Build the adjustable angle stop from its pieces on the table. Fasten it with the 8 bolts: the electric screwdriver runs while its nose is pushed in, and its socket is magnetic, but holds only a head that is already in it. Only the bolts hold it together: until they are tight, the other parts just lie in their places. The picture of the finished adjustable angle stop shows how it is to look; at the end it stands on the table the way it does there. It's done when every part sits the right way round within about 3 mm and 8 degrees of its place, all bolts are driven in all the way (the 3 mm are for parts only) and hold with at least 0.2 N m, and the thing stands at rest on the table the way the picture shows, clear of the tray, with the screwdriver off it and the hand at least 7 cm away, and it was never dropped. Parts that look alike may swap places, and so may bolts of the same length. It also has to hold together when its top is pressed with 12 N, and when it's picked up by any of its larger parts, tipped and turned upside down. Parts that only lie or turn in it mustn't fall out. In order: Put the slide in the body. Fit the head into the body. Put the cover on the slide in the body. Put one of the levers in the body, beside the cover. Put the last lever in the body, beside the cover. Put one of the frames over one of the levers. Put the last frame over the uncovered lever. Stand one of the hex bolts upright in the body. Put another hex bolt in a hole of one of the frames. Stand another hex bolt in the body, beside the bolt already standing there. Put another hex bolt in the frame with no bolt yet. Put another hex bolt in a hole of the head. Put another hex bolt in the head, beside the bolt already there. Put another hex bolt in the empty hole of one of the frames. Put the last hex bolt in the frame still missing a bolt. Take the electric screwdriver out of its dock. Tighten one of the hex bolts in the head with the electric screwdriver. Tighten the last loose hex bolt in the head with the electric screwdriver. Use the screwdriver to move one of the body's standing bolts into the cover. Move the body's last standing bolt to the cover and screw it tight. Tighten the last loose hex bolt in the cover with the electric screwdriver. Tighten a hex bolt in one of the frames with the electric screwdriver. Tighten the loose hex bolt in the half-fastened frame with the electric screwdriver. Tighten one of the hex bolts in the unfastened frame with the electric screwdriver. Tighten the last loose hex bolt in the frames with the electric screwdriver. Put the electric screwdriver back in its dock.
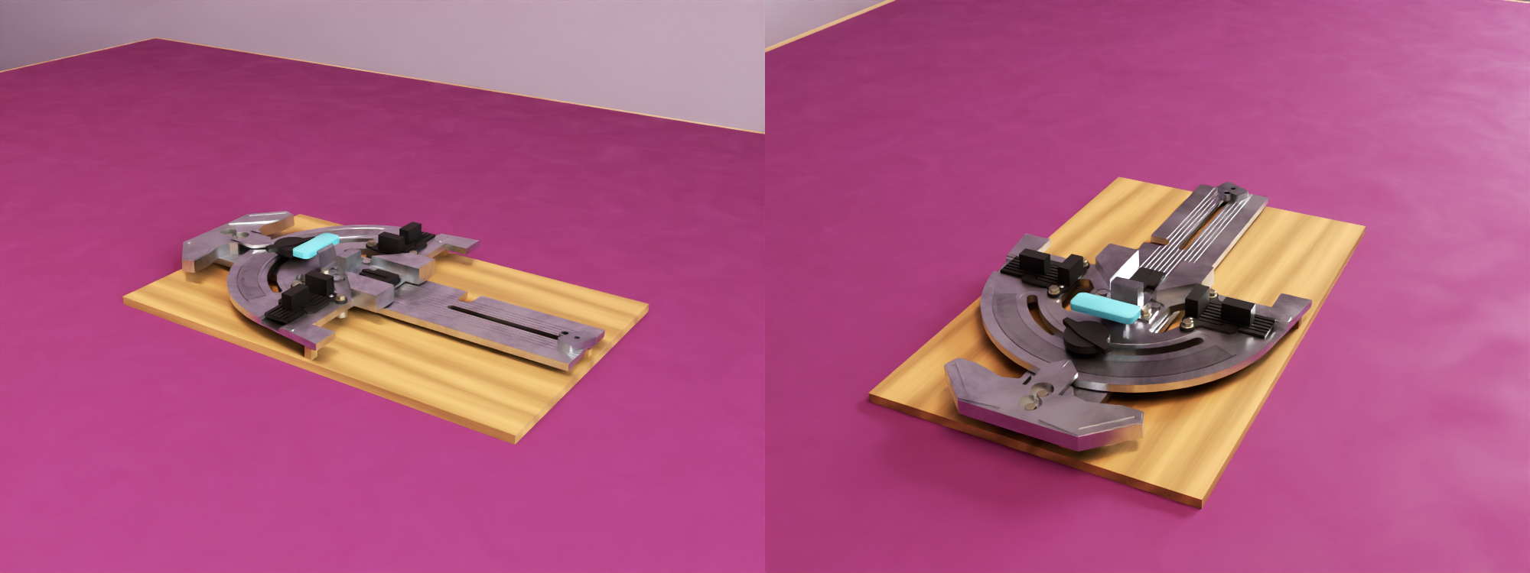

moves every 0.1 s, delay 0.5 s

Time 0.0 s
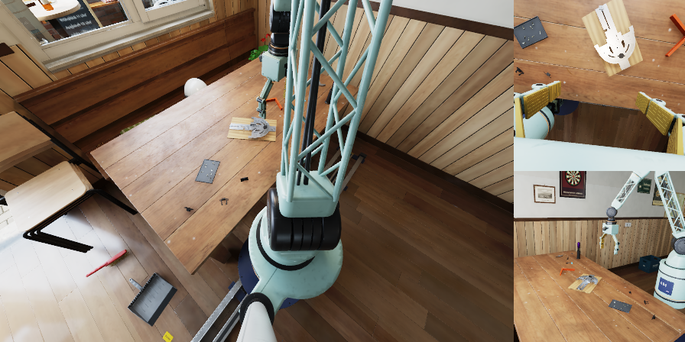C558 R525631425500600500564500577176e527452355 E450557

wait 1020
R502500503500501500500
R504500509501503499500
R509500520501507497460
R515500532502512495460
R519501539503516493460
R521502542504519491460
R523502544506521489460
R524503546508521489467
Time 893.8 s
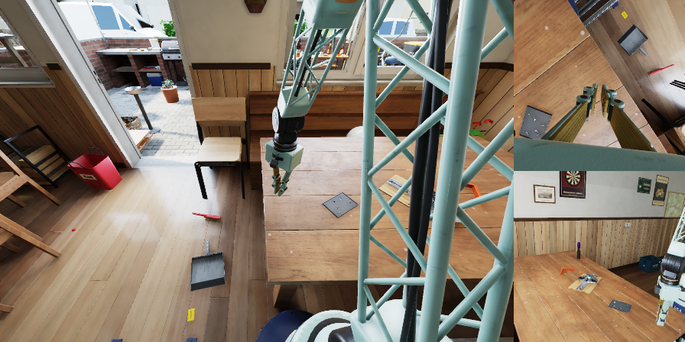C541 R502645384500600500415500553011e524459327 E485541

hold
hold
hold
hold
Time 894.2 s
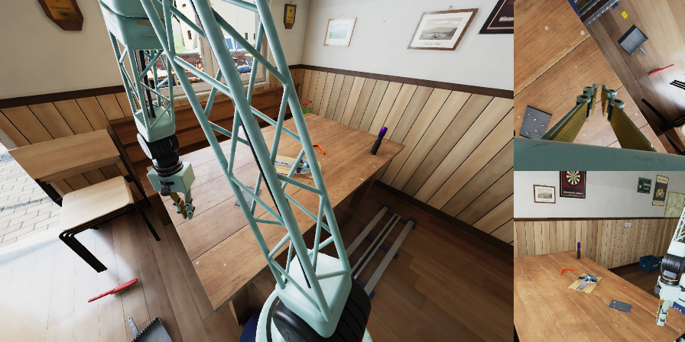C538 R416646355500600500400500496011e466460321 E451537

hold
hold
hold
hold
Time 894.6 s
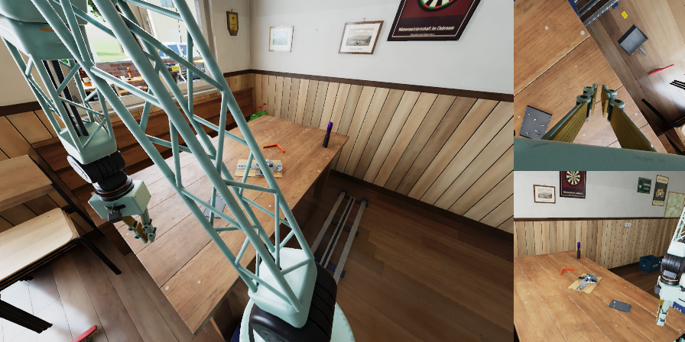C537 R400647342500600500401500483011e454461315 E444537

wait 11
R503500505500503499500
R507500511499508497540
R512500519498515494540
R516500526497522491540
R518500530497526488534
R519501532498528486500
R519502532500529484500
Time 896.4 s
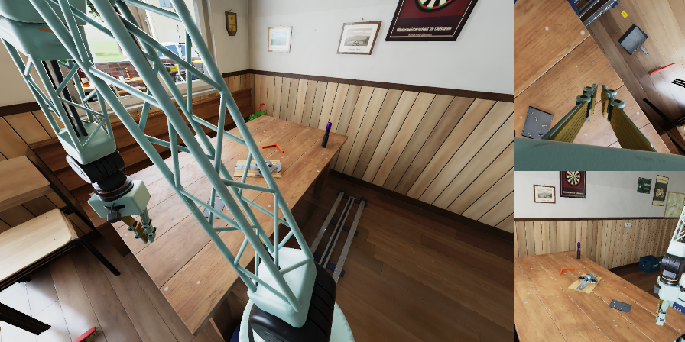C537 R402647345502600499401502489012e454461316 E444537

R521503533501529483500
R521503533501529482500
R521503532502528481500
R521504531503527480500
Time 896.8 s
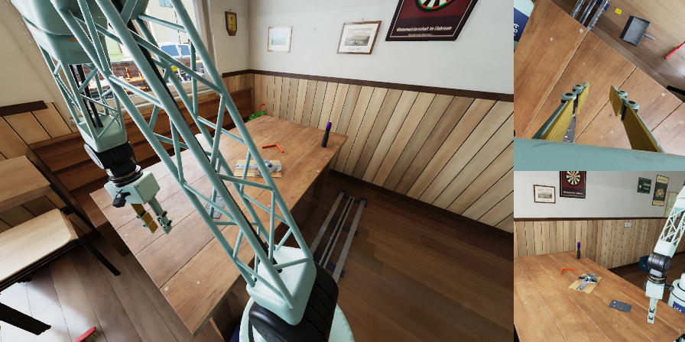C537 R409646357516598491405518525060e451466327 E444537

R521504531504526480500
R521504531504525479500
R521505530505525478500
R522507531506524477500
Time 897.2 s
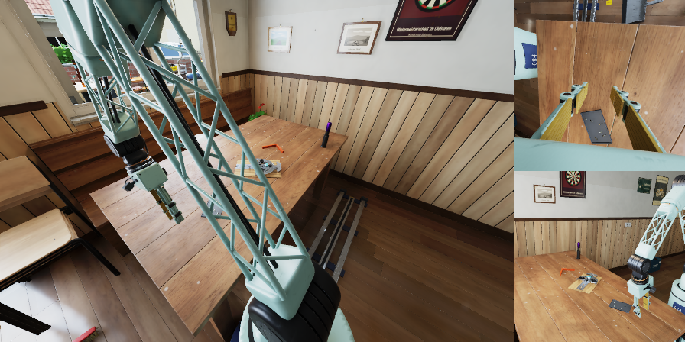C537 R418647371533592480432538563060e445475342 E444537

R524507532506522476500
R523508531506521475500
R522508530507521474500
R521508530508520474500
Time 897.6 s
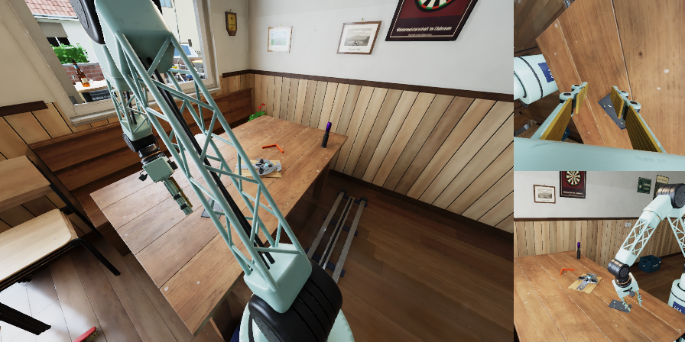C537 R428649386550580466481548586060e440489359 E444537

R521508530508519473500
R521511530507517473500
R521515530507515473500
R518518526506513475500
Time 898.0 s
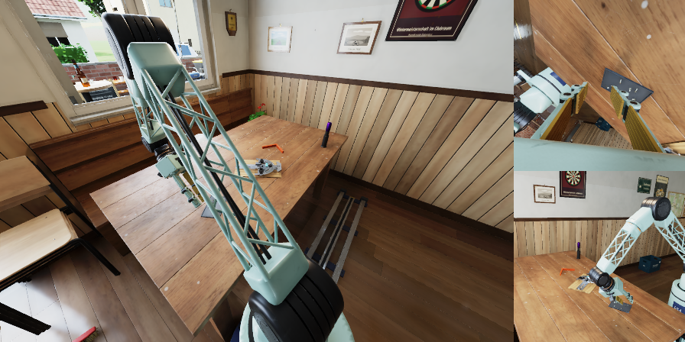C537 R436651398560566455522540589060e437507377 E444537

R514519521505509479500
R509516515503505485500
R505511509502503491500
R503506504
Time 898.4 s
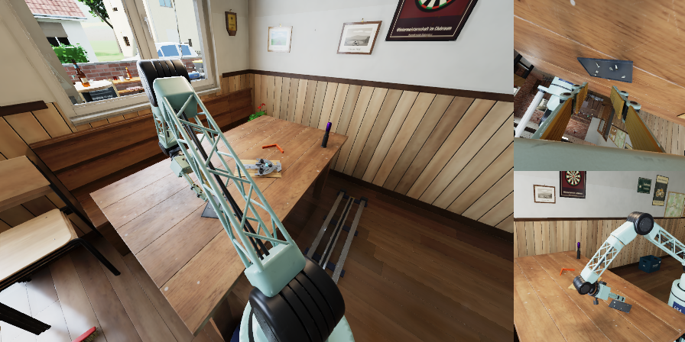C537 R446656413568545442560511579060e436529395 E444537

hold
R500501500500499499500
hold
hold
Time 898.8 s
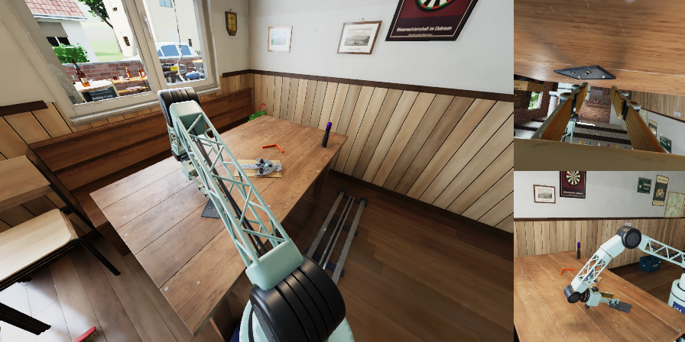C537 R449662419569535437568496573060e437547405 E444537

R500499500
hold
hold
hold
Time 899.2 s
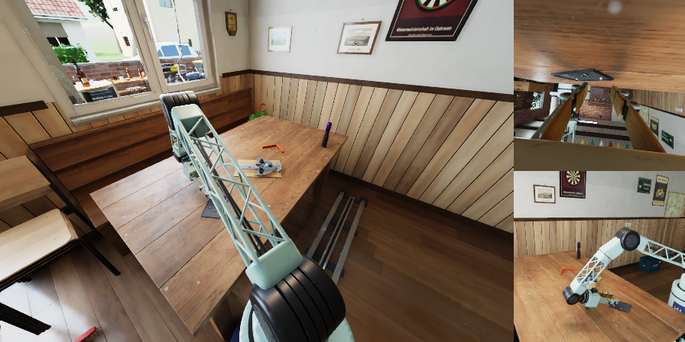C537 R449663419570534437568495573060e436548405 E444537

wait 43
R500500500500500500460
R501502499500500500460
R502504498500500500460
R502504498500500500460
R501502500500500500469
R501503500
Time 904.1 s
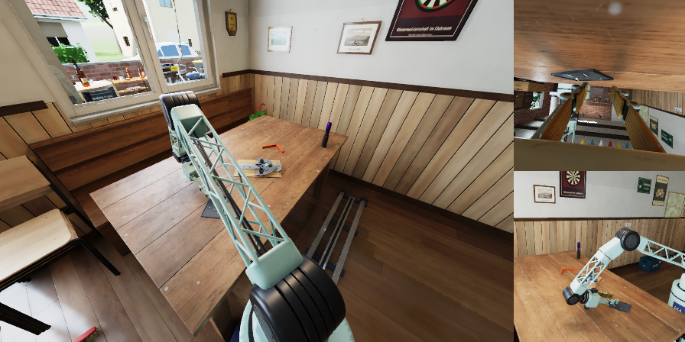C537 R449662419570534438568495573060e436548405 E444537

R502505498
R502505498
R501504499
R500504500501500501500
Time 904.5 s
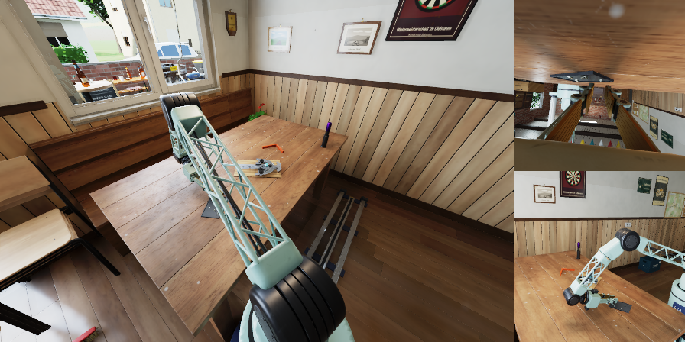C537 R450664418570534437568495573014e436549405 E444537

R500504500
R500504500
R500504500500500500500
hold
